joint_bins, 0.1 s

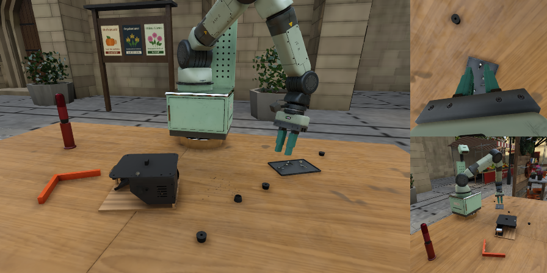R joints -43 55 30 114 -68 42 -17, 213 333 75, 19 -16 -97, -63 -78 0, 26. Camera 934 229 353, -92 -21 -32, -22 97 0

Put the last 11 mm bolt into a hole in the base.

127 130 130 128 123 124 119 71
